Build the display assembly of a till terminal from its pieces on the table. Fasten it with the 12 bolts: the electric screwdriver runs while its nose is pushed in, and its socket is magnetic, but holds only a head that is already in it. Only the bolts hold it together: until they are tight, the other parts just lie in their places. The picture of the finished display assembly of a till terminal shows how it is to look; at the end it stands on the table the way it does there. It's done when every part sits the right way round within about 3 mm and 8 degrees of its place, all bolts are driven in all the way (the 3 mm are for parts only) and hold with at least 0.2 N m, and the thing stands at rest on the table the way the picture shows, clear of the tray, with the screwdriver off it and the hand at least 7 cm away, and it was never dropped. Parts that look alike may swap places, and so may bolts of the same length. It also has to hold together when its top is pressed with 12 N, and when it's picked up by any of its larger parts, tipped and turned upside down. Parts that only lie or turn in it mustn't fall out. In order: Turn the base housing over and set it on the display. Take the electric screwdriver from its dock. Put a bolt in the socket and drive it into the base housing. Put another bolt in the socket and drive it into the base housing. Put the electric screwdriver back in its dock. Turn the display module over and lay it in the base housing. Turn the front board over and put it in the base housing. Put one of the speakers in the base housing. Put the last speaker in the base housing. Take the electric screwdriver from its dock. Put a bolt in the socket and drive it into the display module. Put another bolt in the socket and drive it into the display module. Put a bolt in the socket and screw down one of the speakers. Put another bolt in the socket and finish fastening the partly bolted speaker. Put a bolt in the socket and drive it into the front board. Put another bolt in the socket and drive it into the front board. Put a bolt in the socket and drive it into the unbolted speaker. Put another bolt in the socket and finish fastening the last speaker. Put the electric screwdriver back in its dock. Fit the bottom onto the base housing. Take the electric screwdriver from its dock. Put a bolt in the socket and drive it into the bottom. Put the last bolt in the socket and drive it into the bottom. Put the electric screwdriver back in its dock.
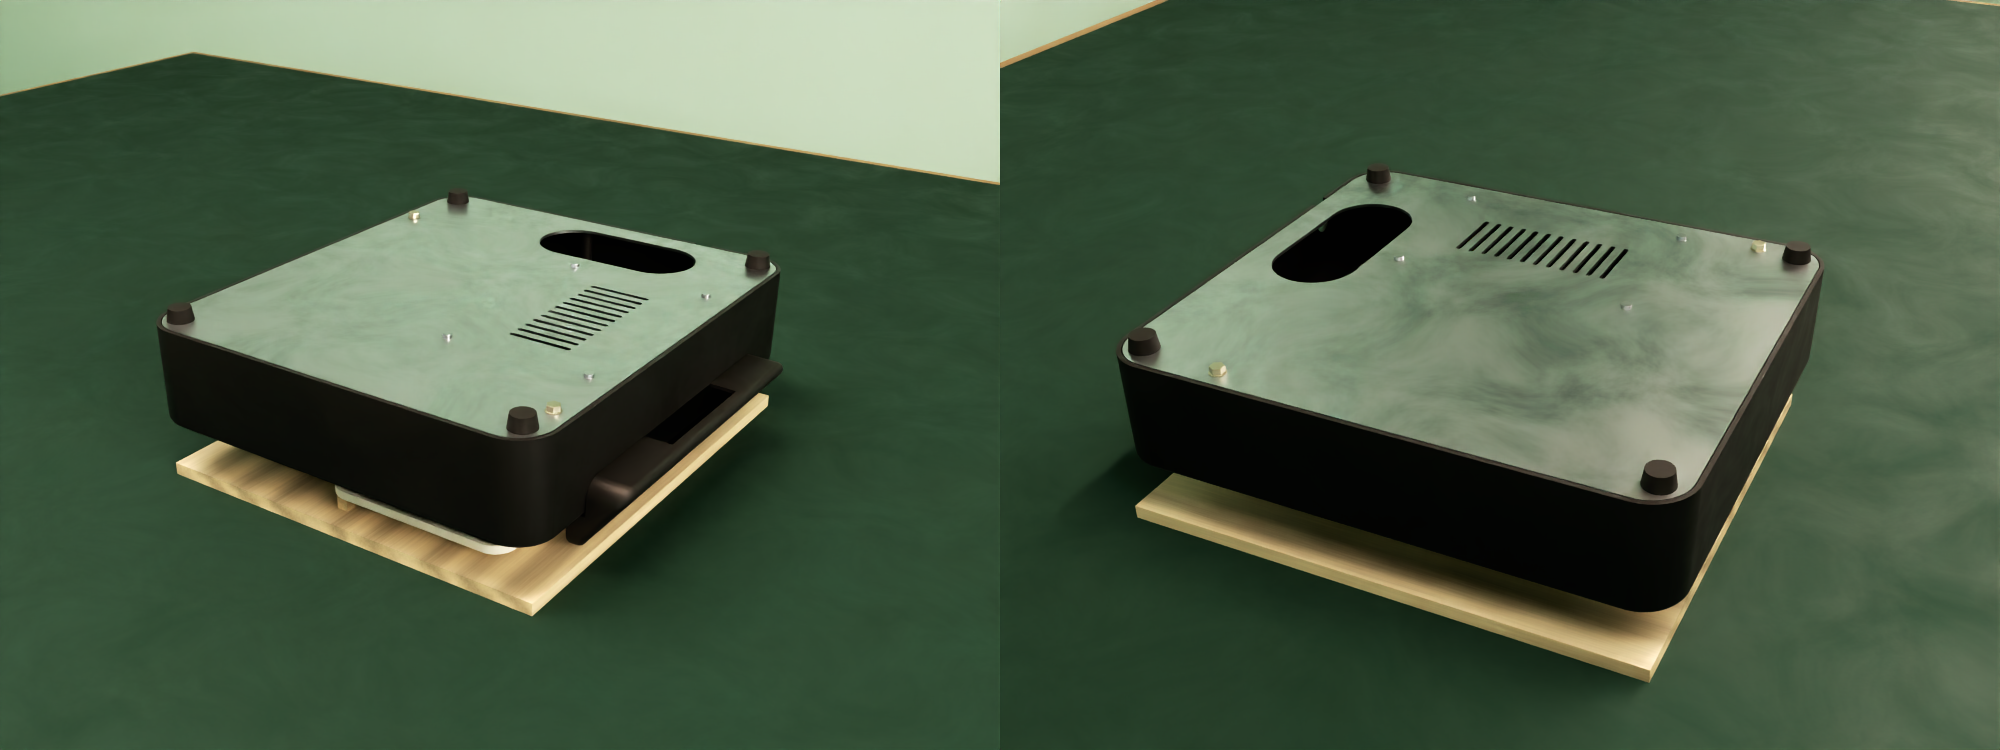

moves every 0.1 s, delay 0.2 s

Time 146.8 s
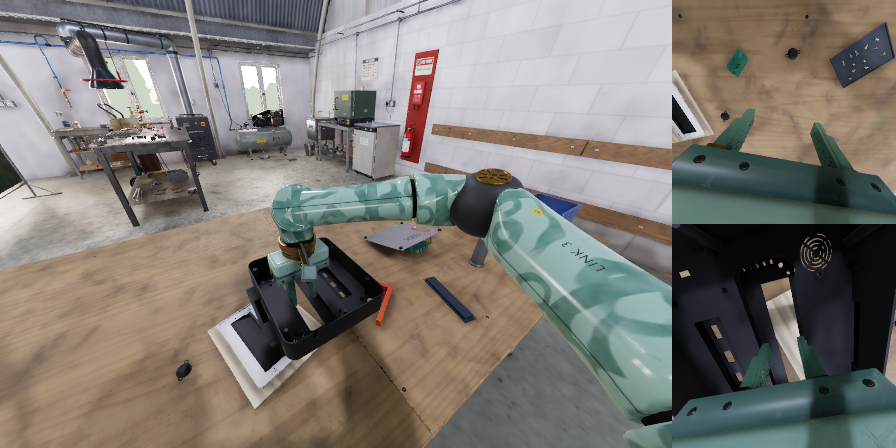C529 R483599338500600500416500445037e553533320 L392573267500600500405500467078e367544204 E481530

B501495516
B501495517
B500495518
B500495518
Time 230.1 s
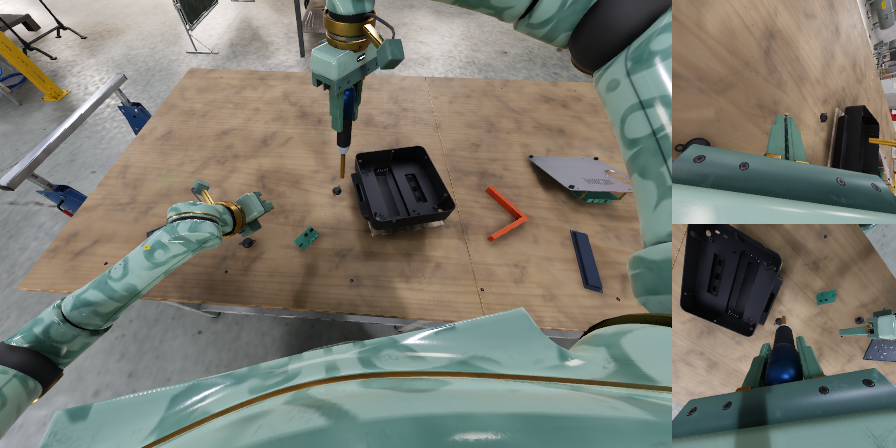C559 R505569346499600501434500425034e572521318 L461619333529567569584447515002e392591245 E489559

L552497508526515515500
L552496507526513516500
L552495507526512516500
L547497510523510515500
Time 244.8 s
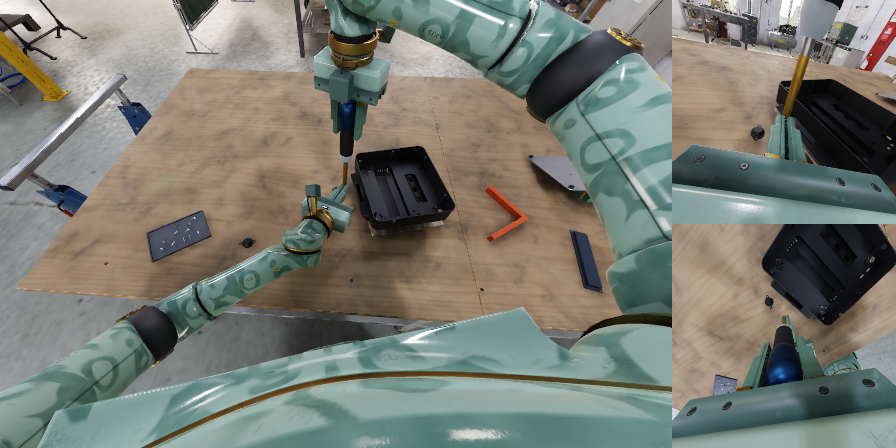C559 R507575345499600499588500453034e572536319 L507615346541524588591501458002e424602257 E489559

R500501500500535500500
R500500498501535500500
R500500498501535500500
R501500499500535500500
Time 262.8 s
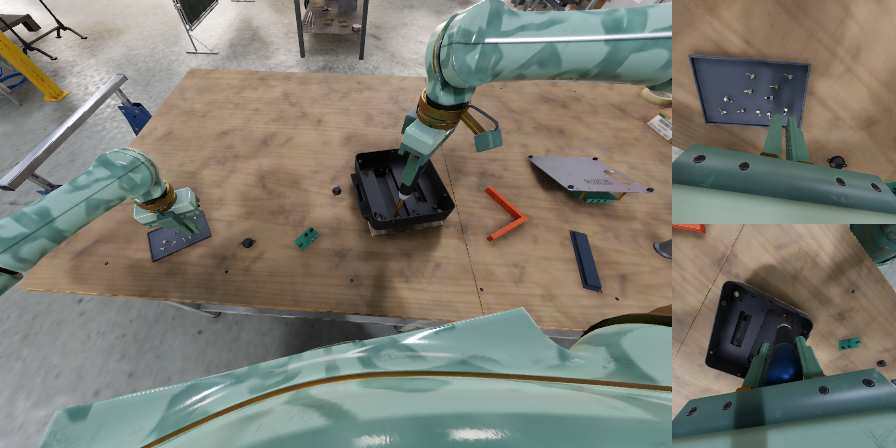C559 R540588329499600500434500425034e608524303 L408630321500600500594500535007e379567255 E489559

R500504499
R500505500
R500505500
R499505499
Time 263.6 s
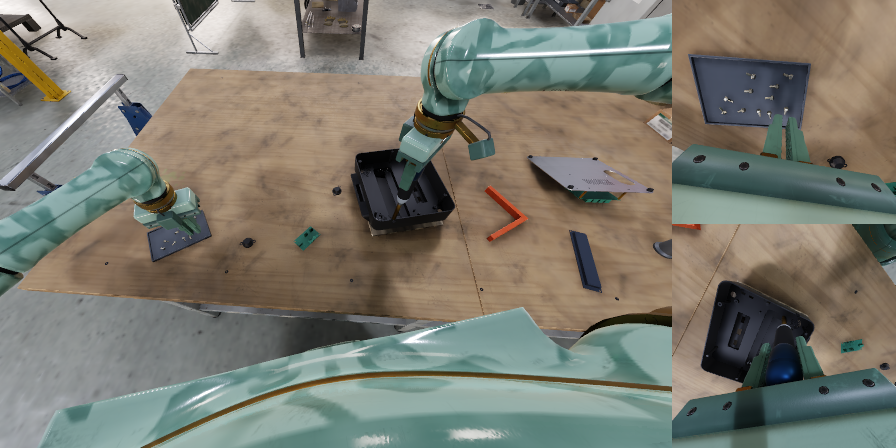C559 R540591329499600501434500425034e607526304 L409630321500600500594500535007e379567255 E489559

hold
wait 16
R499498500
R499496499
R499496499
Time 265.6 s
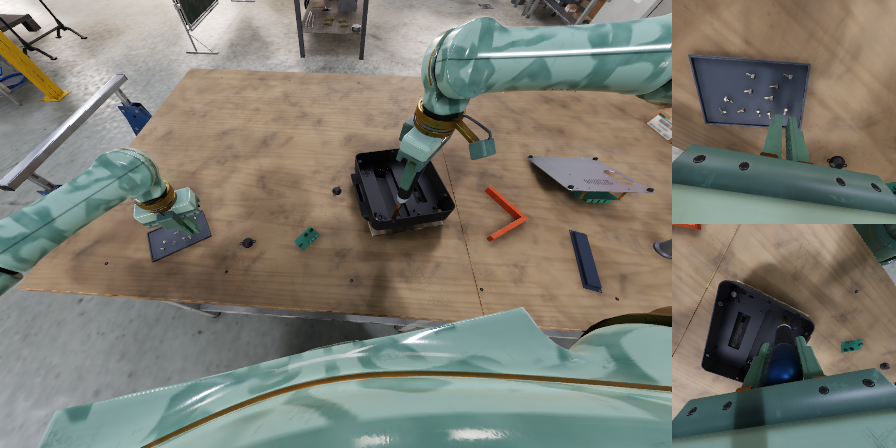C559 R540591329499600500434500425034e607526304 L409630321500600500594500535007e379567255 E489559

hold
R500500499
R500502499
R500504499
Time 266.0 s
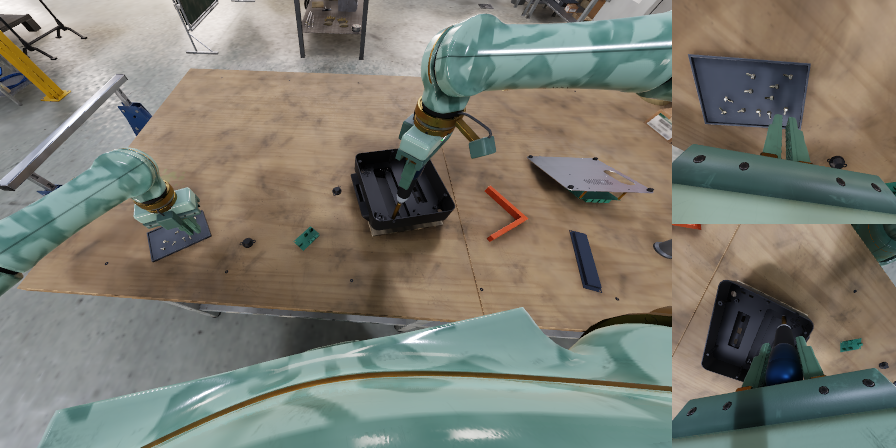C559 R539590329499600501434500425034e607525304 L409630321500600500594500535007e379567255 E489559

R500504499
R500502499
R500498499
hold
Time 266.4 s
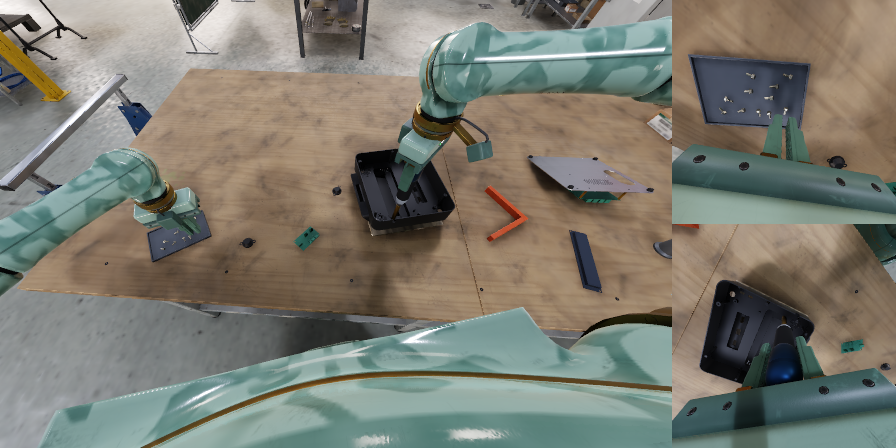C559 R539592329499600501434500425034e607526304 L409630321500600500594500535007e379567255 E489559

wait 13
R500499500
R500501500
R500504499
R500506499
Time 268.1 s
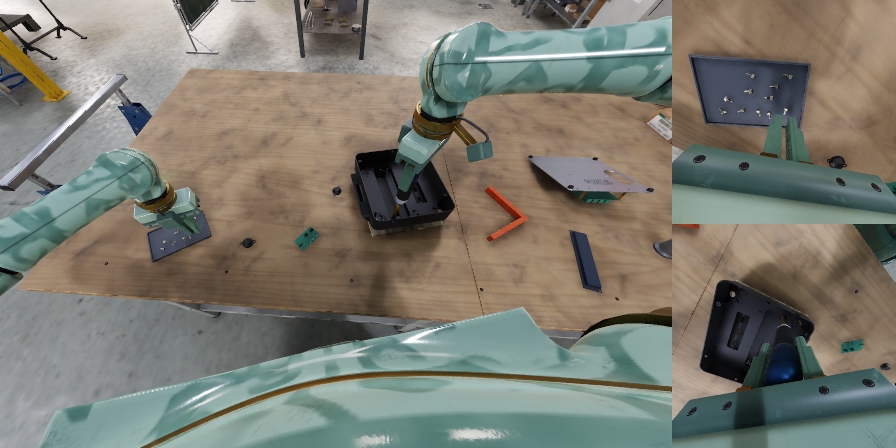C559 R539592329499600500434500425034e607526304 L409630321500600500594500535007e379567255 E489559

hold
hold
R501503500
R501504500
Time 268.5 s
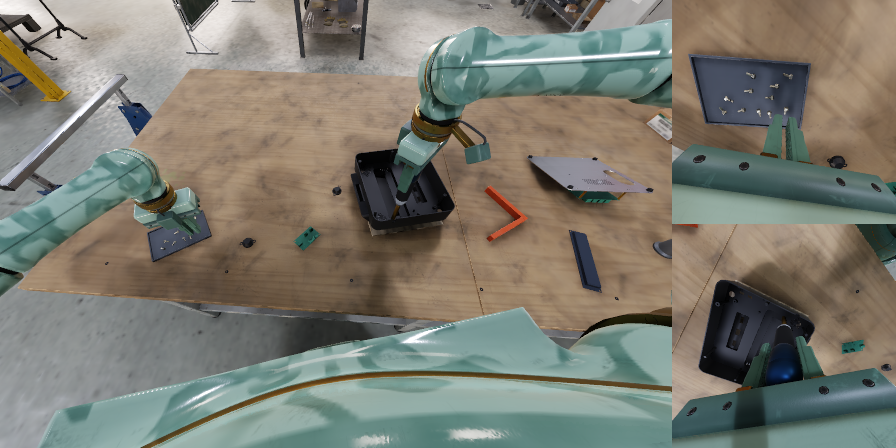C559 R539593329499600501434500425034e607527304 L409630321500600500594500535007e379567255 E489559

hold
R501504499
hold
hold
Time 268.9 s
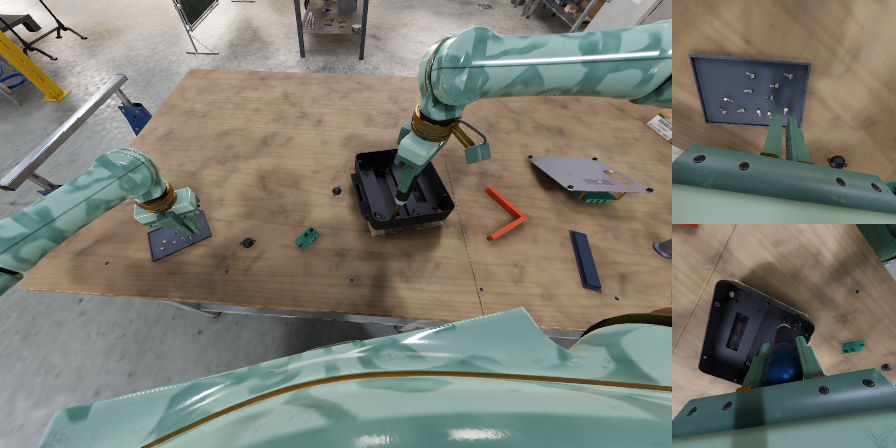C559 R539593329499600500434500425034e607527304 L409630321500600500594500535007e379567256 E489559

hold
R500505500
hold
hold
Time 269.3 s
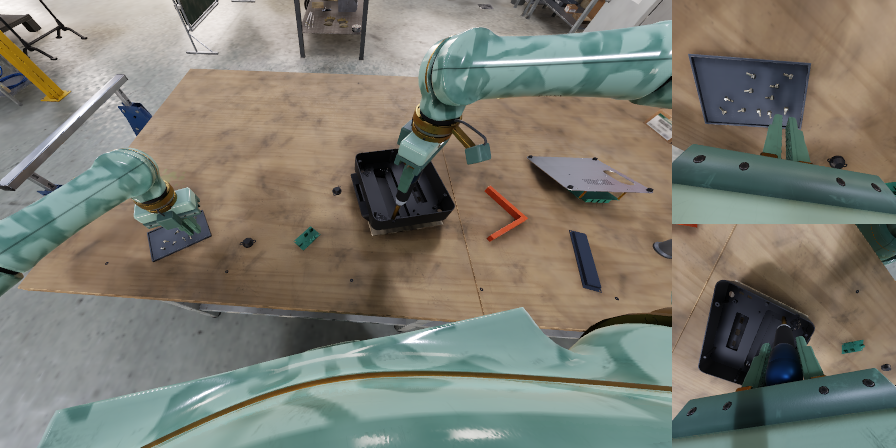C559 R539593329499600501434500425034e607527304 L409630321500600500594500535007e379567256 E489559

R501504500
hold
hold
hold
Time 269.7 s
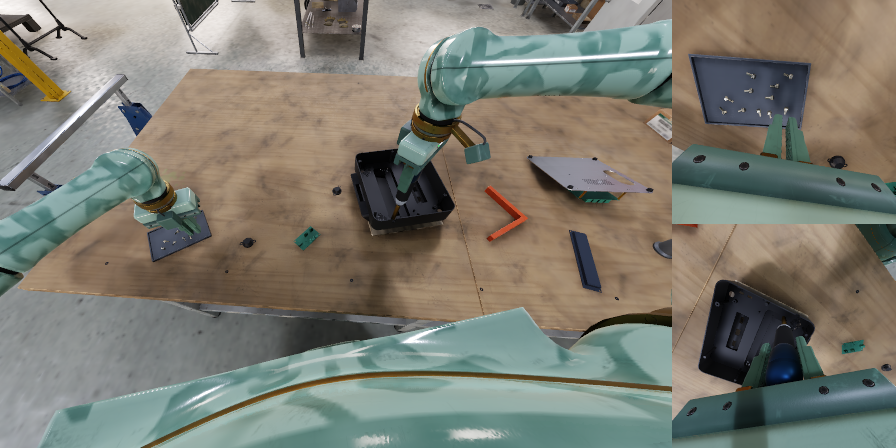C559 R539593329499600500434500425034e607527304 L409630321500600500594500535007e379567256 E489559

hold
Re501510500
hold
hold
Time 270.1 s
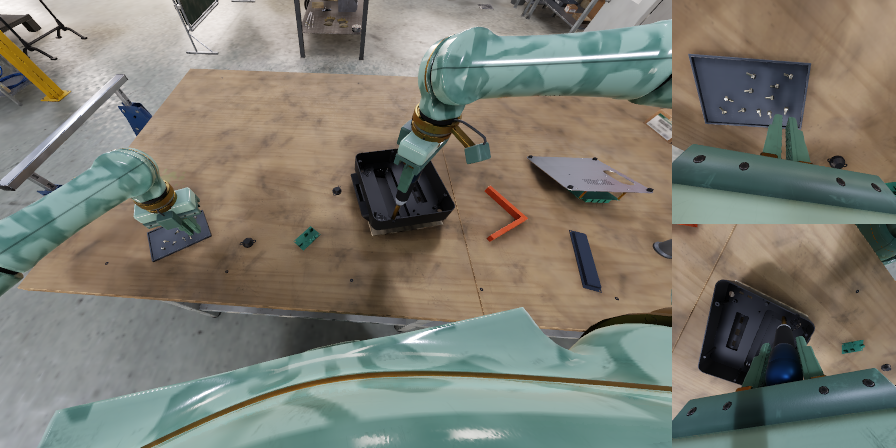C559 R539593329499600500434500425034e607527304 L409630321500600500594500535007e379567256 E489559

R501505499
hold
hold
hold
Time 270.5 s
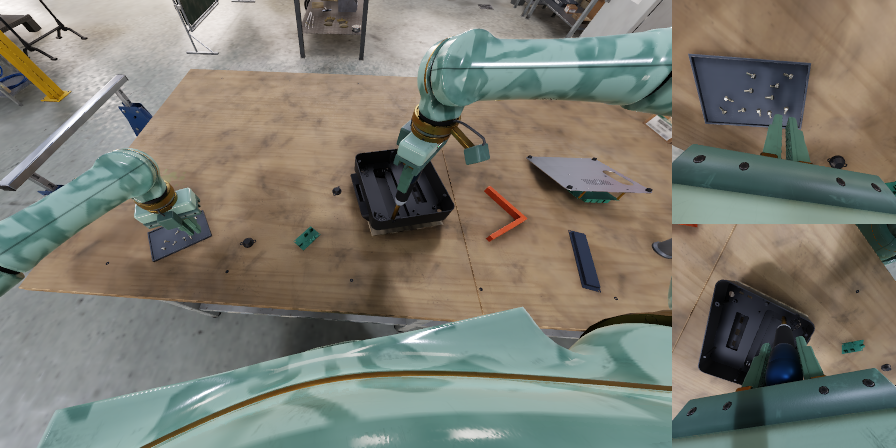C559 R539593330499600501434500425034e607529305 L409630321500600500594500535007e379567256 E489559

hold
hold
hold
hold
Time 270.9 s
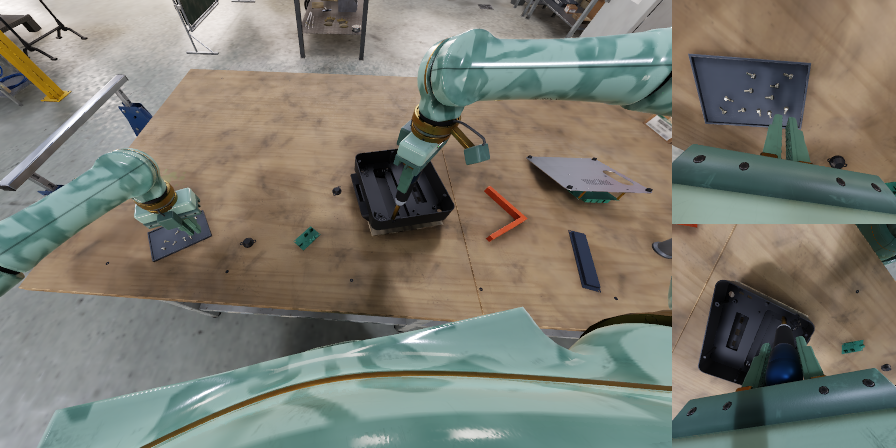C559 R539593329499600501434500425034e607529305 L409630321500600500594500535007e379567256 E489559

hold
hold
hold
hold
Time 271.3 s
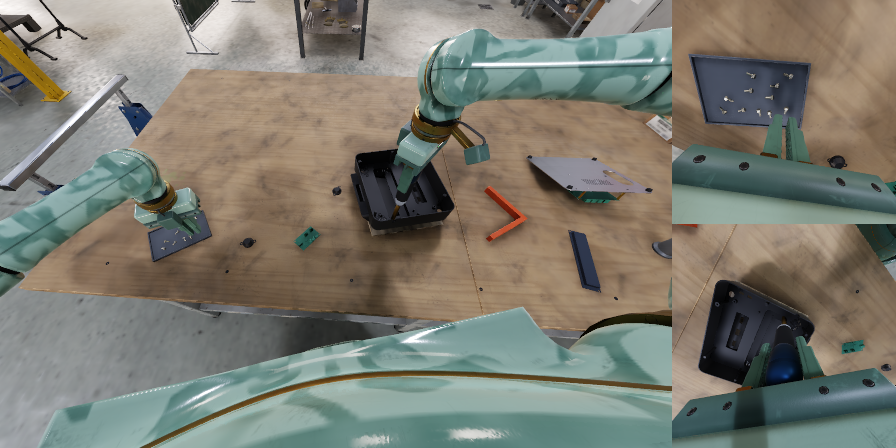C559 R539593329499600501434500425034e607529305 L409630321500600500594500535007e379567256 E489559

hold
hold
hold
hold
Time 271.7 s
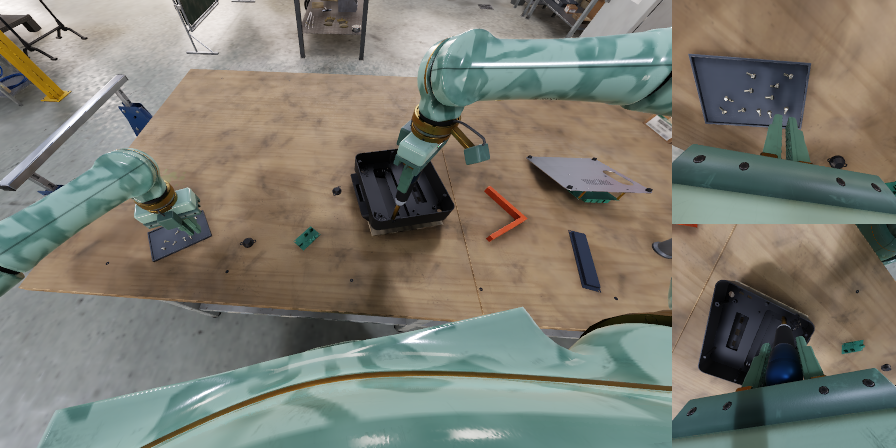C559 R539593329499600501434500425034e607529305 L409630321500600500594500535007e379567256 E489559

R501502500
R501499500
R501495500
R501493500
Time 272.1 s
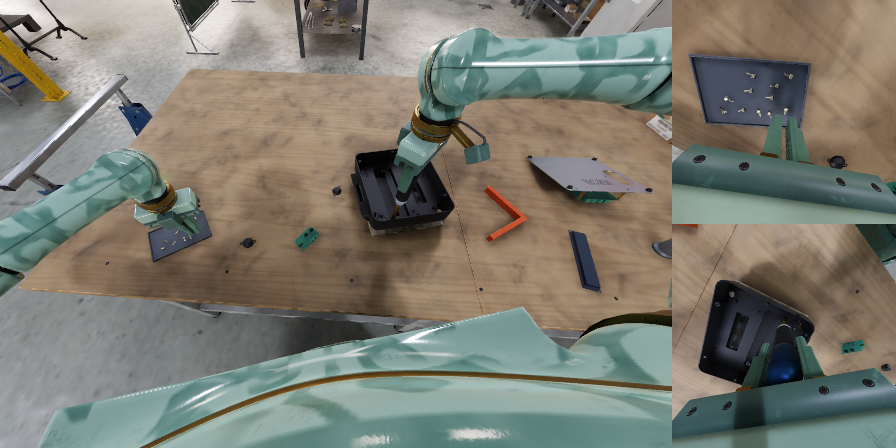C559 R539593329499600500434500425034e607529304 L409630321500600500594500535007e379567256 E489559

R501492499
R500490499
R500493499
R500497499
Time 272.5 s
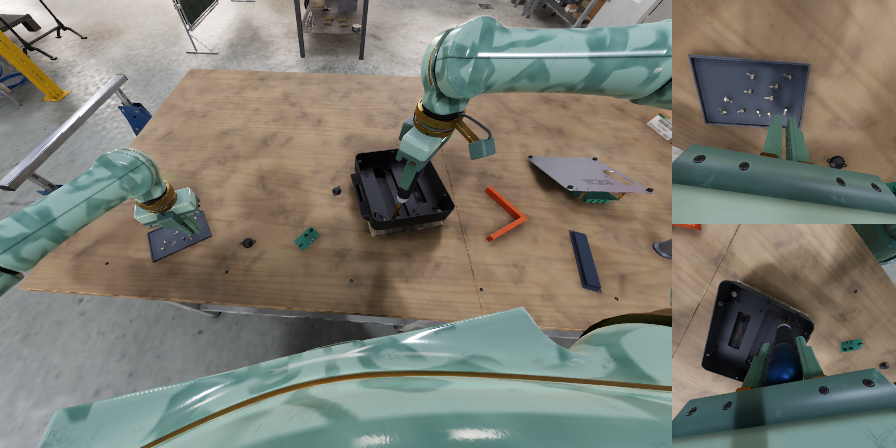C559 R540590329499600501434500425034e608528304 L408630321500600500594500535007e379567255 E489559

hold
hold
hold
hold
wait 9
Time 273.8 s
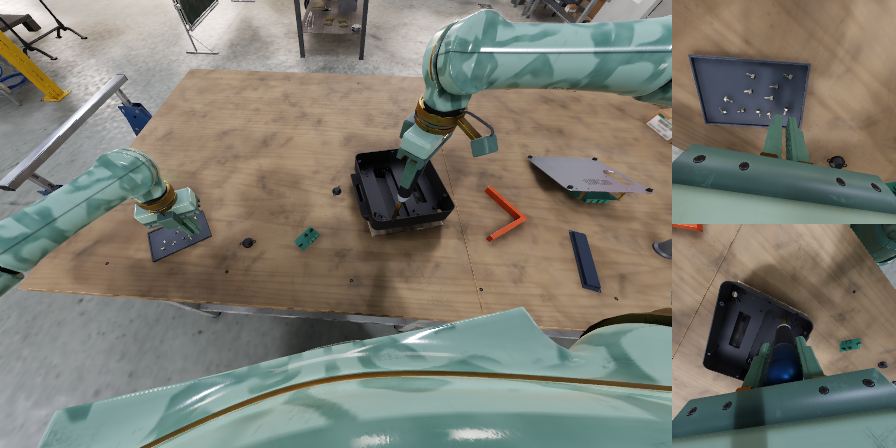C559 R539589329499600500434500425034e608527304 L408630321500600500594500535007e379567255 E489559

hold
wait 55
R500501500
R500503500
R500505501
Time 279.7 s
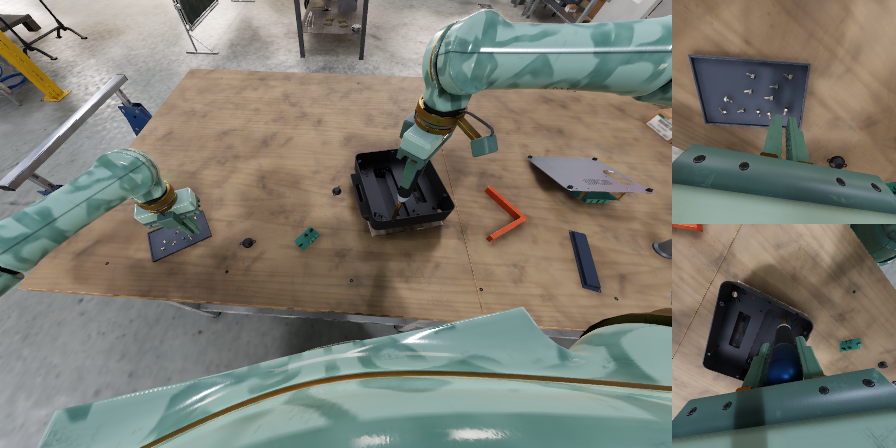C559 R539589329499600500434500425034e608527304 L408630321500600500594500535007e379567255 E489559

R500505500
R501504500
R501503500
R500498499
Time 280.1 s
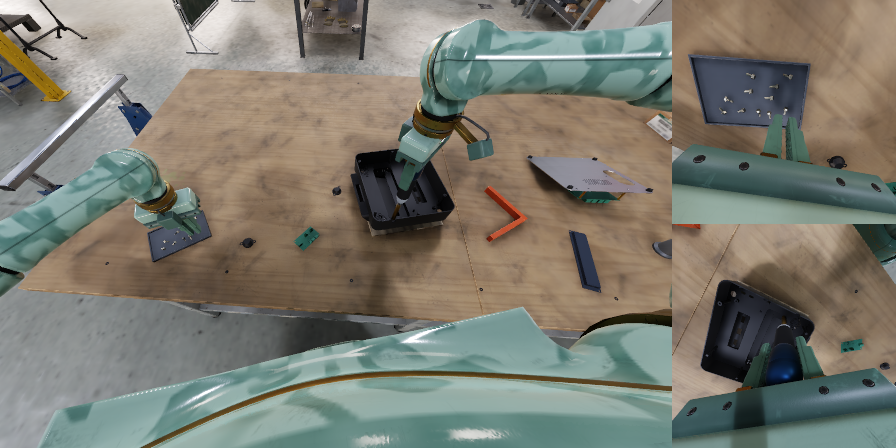C559 R539592329499600500434500425034e608528304 L408630321500600500594500535007e379567255 E489559

hold
R500499500
hold
hold
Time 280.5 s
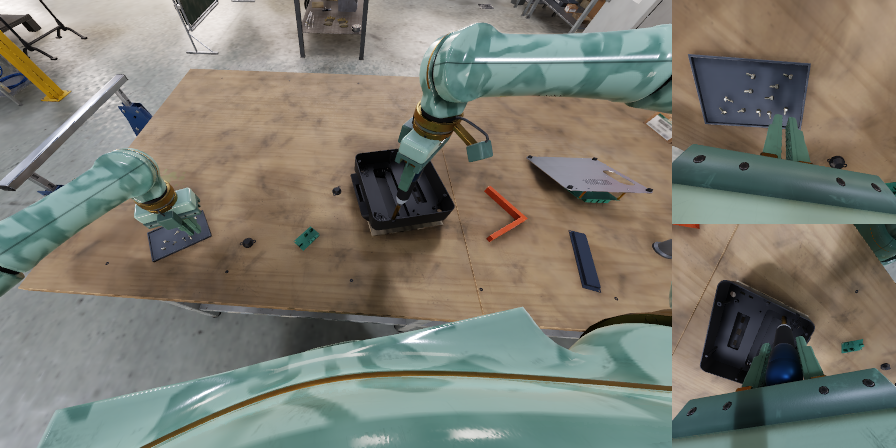C559 R539592329499600500433500425034e608529304 L408630321500600500594500535007e379567255 E489559

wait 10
R500499500
R500502500
R500504499
R500505499
hold
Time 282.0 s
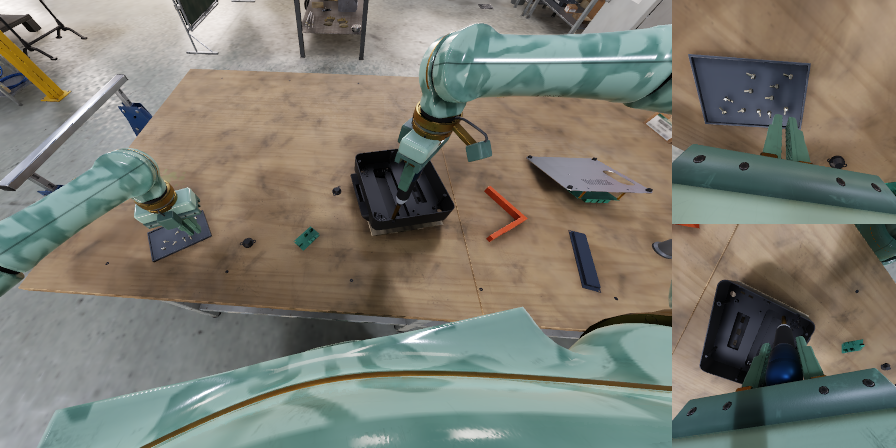C559 R539593330499600500434500425034e607529304 L408630321500600500594500535007e379567256 E489559

hold
R501504500
hold
R501504500
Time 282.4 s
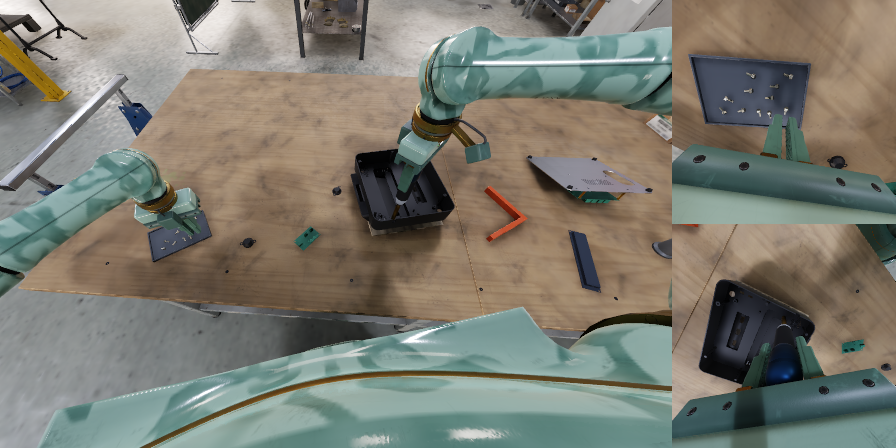C559 R539593330499600501434500425034e608529304 L409630321500600500594500535007e379567256 E489559

hold
R500504499
R500505499
hold
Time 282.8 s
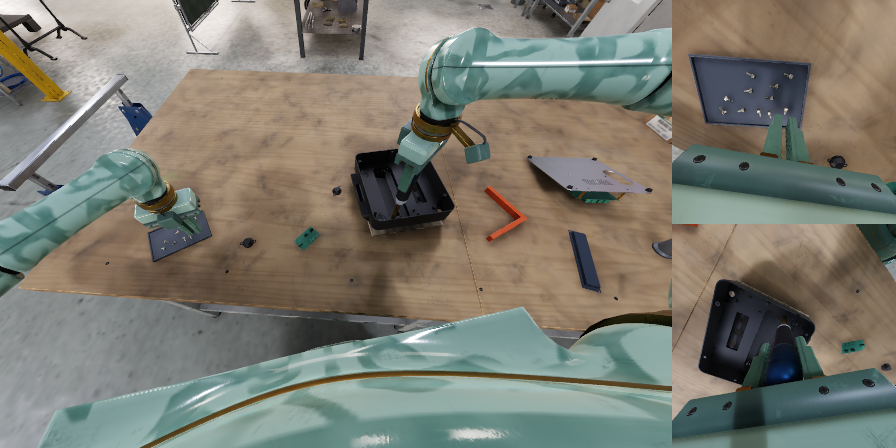C559 R539593330499600500434499425034e608529304 L409630321500600500594500535007e379567256 E489559

hold
hold
hold
hold
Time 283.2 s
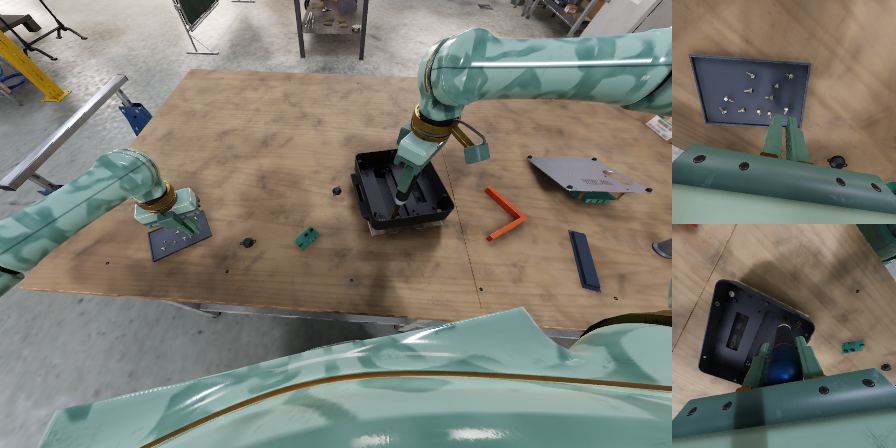C559 R539593330499600500434500425034e607529305 L409630321500600500594500535007e379567256 E489559

hold
hold
hold
hold
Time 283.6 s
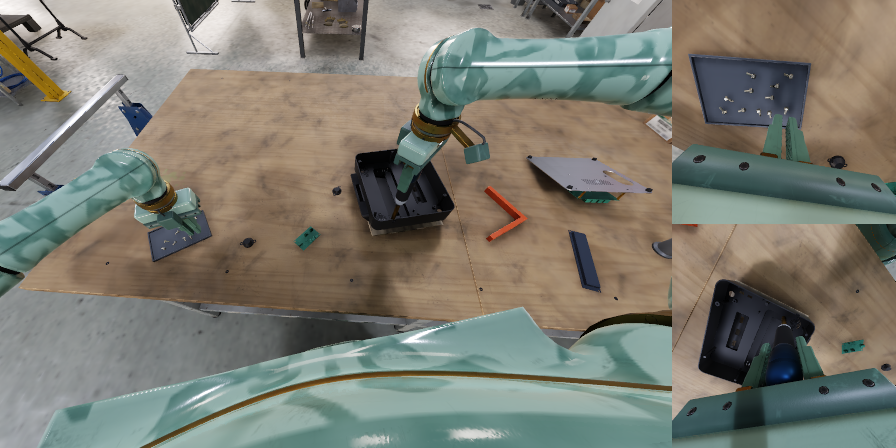C559 R539593330499600500434500425034e607529305 L409630321500600500594500535007e379567256 E489559

Re500508500
hold
hold
hold
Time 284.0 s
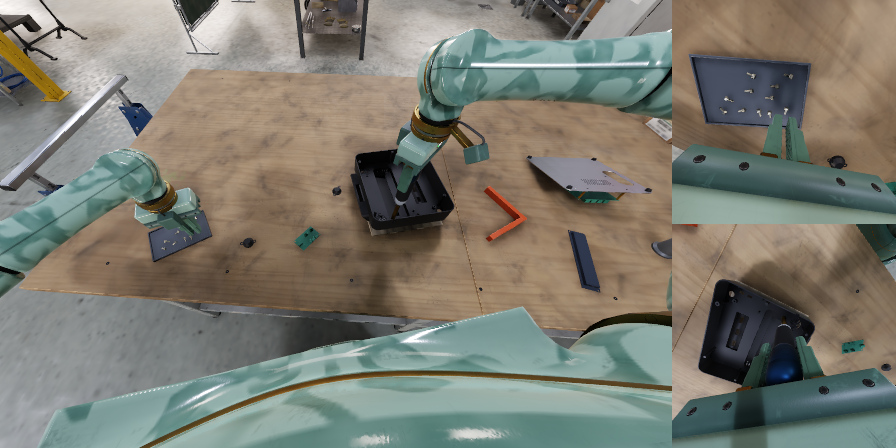C559 R539594330499600500434500425034e607531305 L408630322500600500594500535007e379567256 E489559

hold
hold
hold
hold
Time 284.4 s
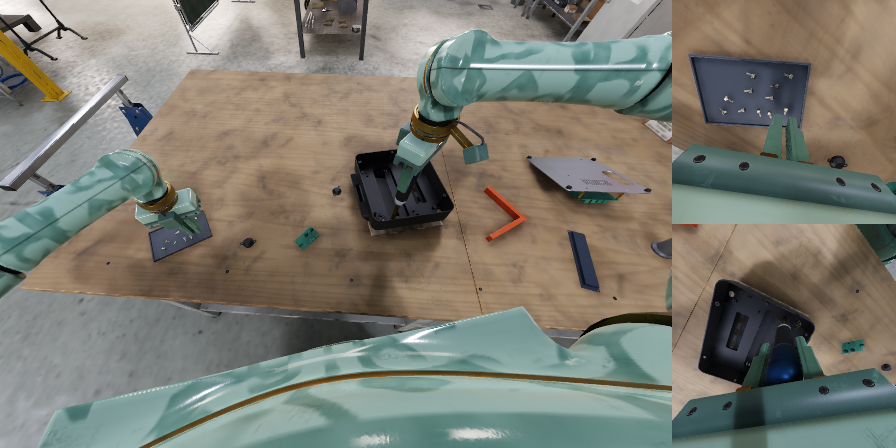C559 R539594330499600500434500425034e607531305 L409631322500600500594500535007e380567256 E489559

hold
hold
hold
hold
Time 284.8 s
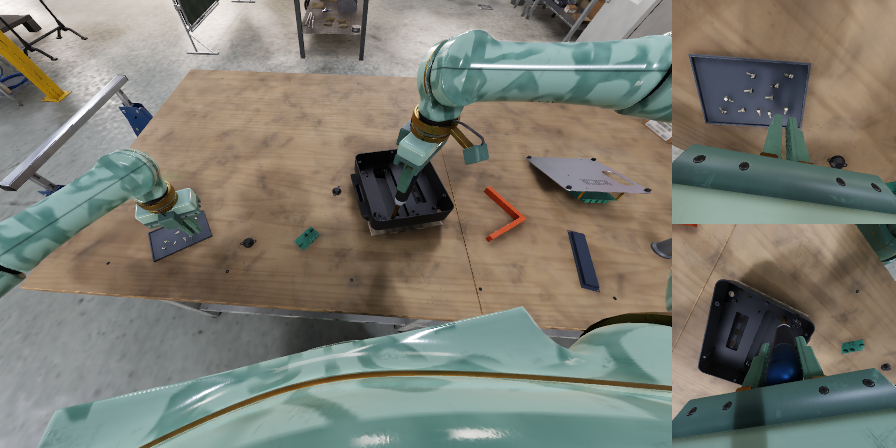C559 R539594330499600500434499425034e608531305 L408631322500600500594500535007e380567256 E489559

hold
hold
hold
hold
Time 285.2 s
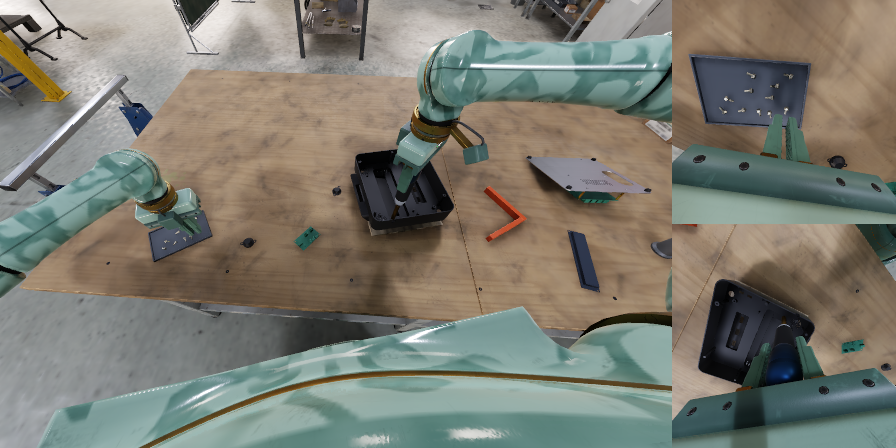C559 R539594330499600500434499425034e608531305 L408631322500600500594500535007e380567256 E489559

hold
hold
R502504500
R501502500
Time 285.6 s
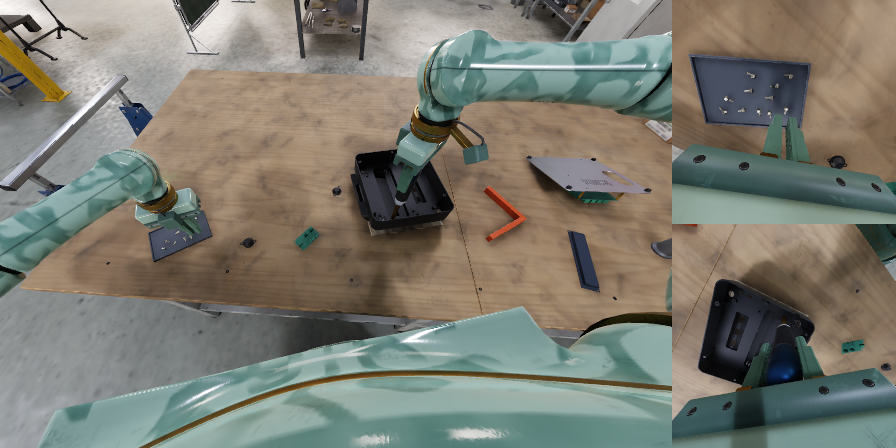C559 R539594330499600500434499425034e608531305 L408631322500600500594500535007e380567256 E489559

R501498499
R501495499
R501494499
R500491499
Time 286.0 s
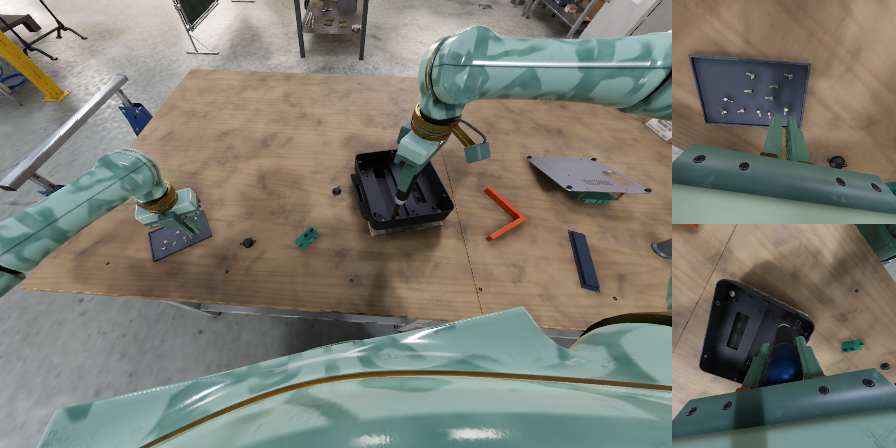C559 R539593330499600501434500425034e608531304 L408631321500600500594500535007e380567256 E489559

R500490499
R500493499
hold
hold
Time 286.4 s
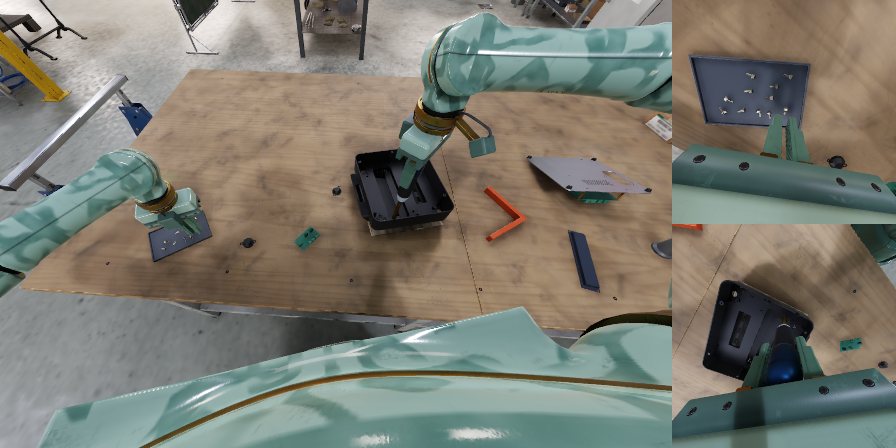C559 R539590330499600501434500425034e608529304 L408630321500600500594500535007e379567256 E489559

hold
R500498499
hold
hold
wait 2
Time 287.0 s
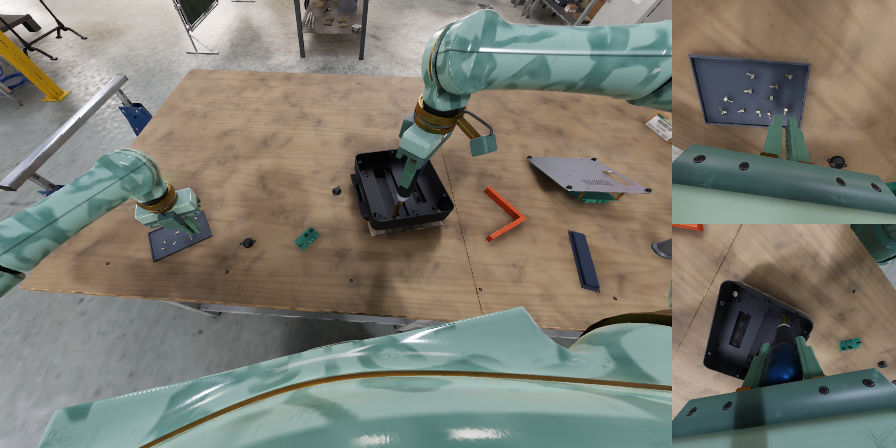C559 R539589329499600501434500425034e608529304 L408630321500600500594500535007e379567256 E489559

hold
hold
hold
hold
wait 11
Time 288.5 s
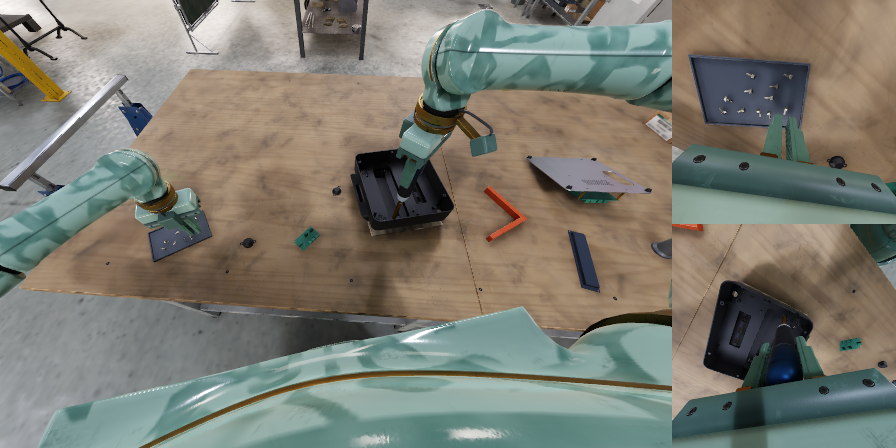C559 R539590329499600500434500425034e608529304 L408631321500600500594500535007e379567256 E489559

hold
hold
hold
hold
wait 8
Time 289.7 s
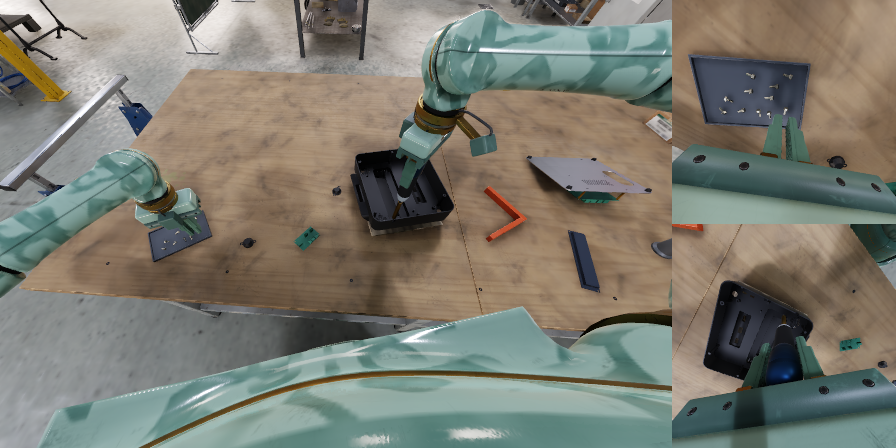C559 R539590329499600500434500425034e608529304 L408631321500600500594500535007e379567256 E489559

hold
hold
hold
hold
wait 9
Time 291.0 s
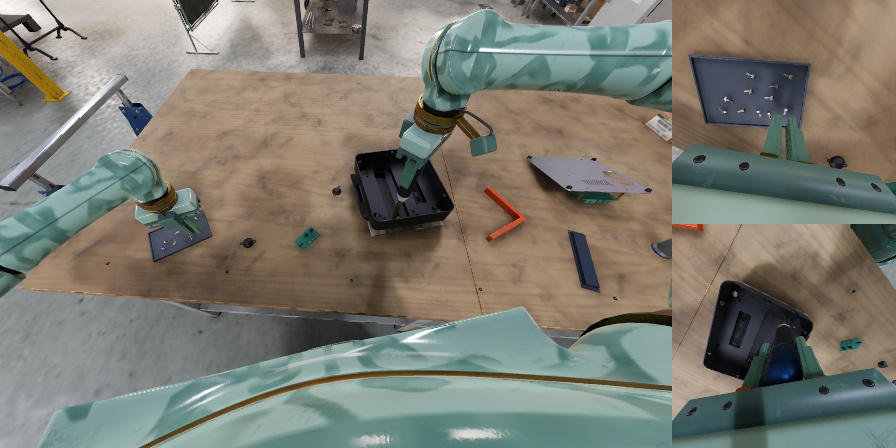C559 R539590329499600500434500425034e608529304 L408631321500600500594500535007e379567256 E489559

hold
hold
hold
hold
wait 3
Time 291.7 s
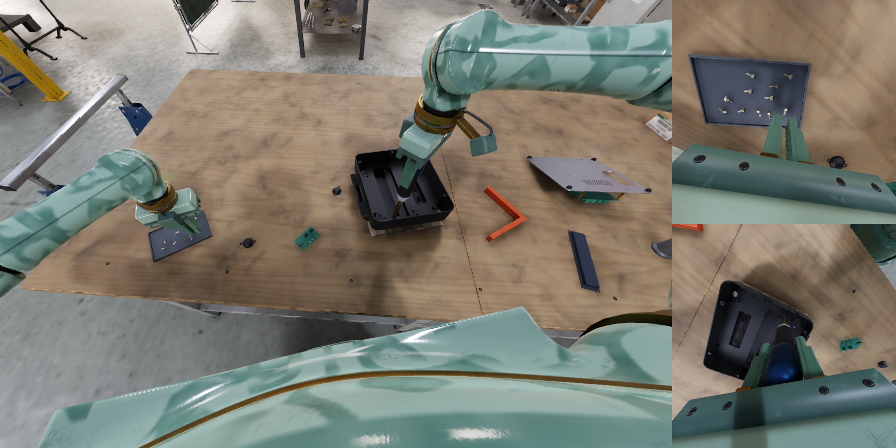C559 R539590329499600500434500425034e608529304 L408631321500600500594500535007e379567256 E489559

hold
hold
hold
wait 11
R500500499
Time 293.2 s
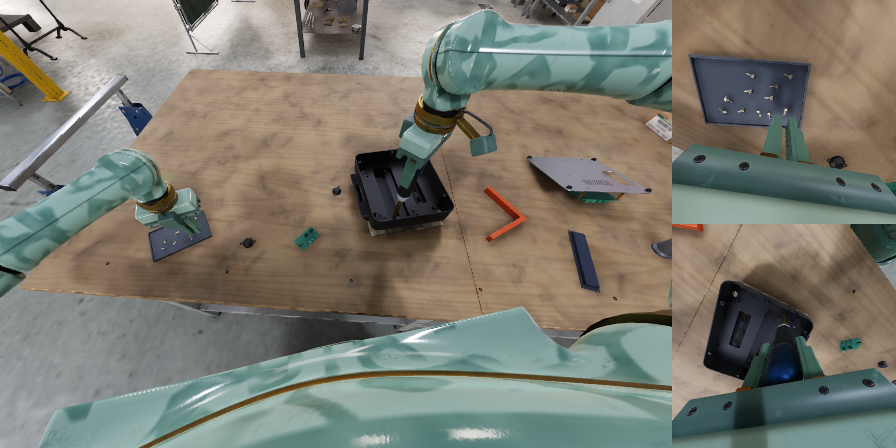C559 R539590329499600500434500425034e608529304 L408631321500600500594500535007e379567256 E489559

R500502499
R500503499
R500504500
R500505500
R500505500
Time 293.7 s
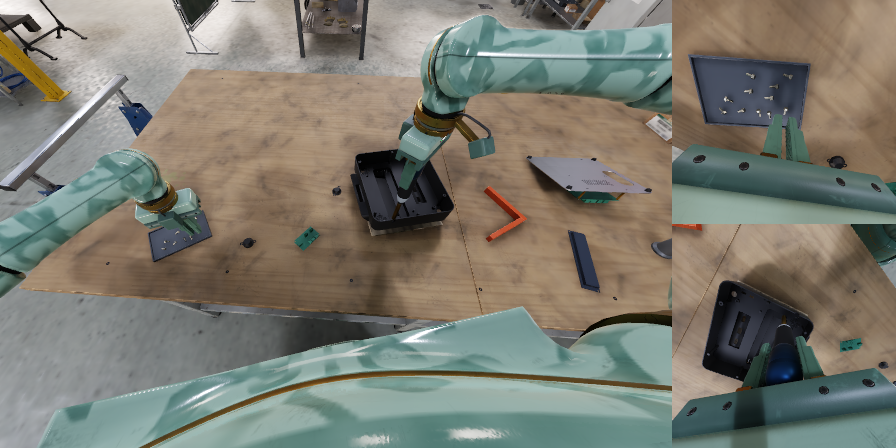C559 R539591329499600501434500425034e608529304 L408631321500600500594500535007e379567256 E489559

R500504500
R500498499
hold
hold
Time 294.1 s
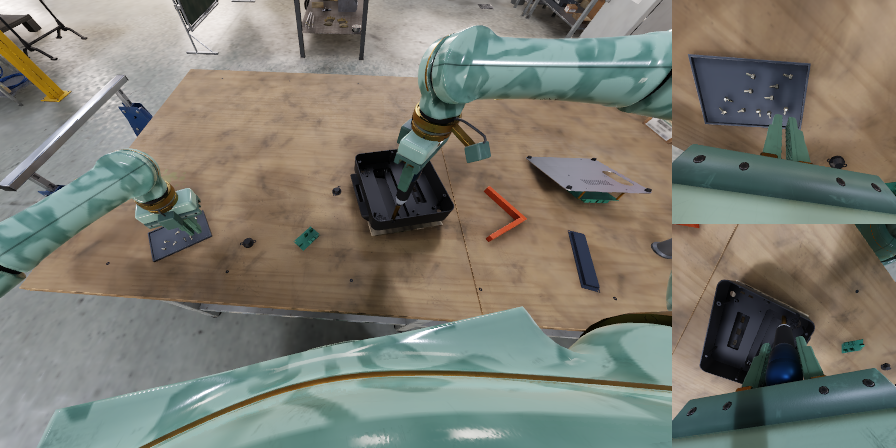C559 R539593330499600500434500425034e607531304 L408631321500600500594500535007e379567256 E489559

hold
hold
R500499500
hold
hold
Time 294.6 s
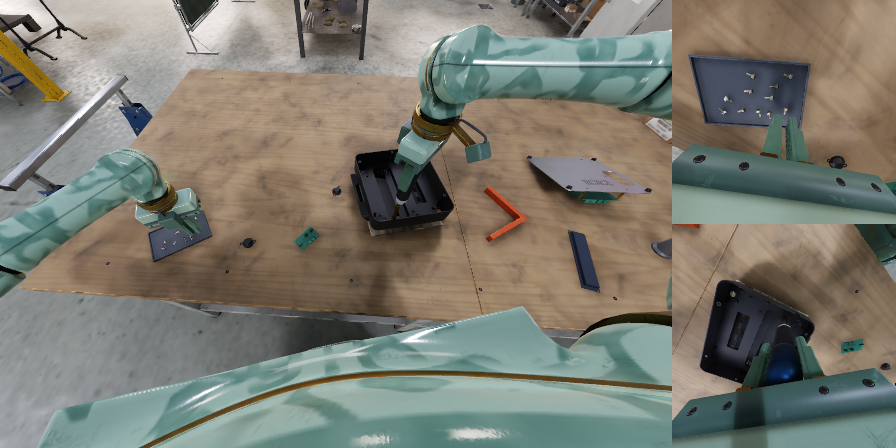C559 R539593330499600501434500425034e608530304 L408631321500600500594500535007e379567256 E489559

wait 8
R500499499
R500501499
R500503499
R501504499
R501504499
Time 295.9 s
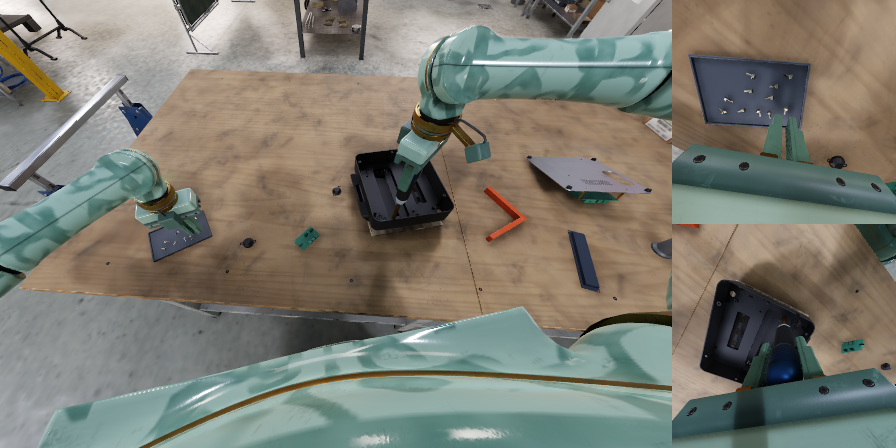C559 R539593330499600501434500425034e608531304 L408631322500600500594500535007e379567256 E489559

hold
R500503499
R500504499
hold
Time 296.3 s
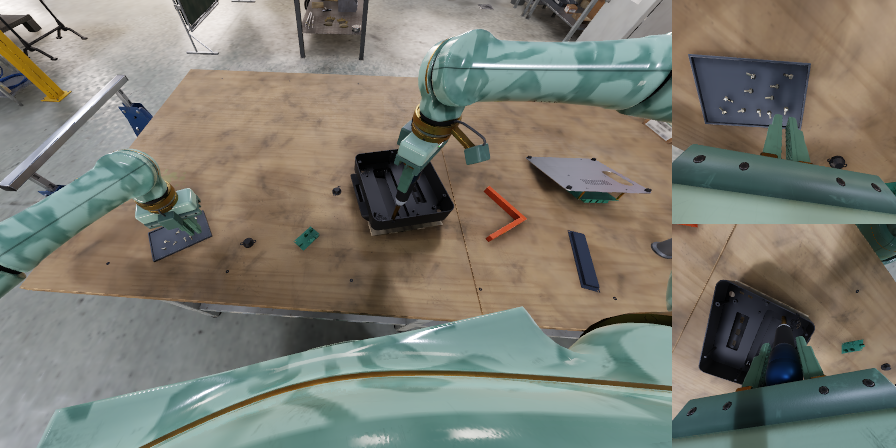C559 R539593330499600501433500425034e608531304 L408631322500600500594500535007e380567256 E489559

hold
R501504500
hold
hold
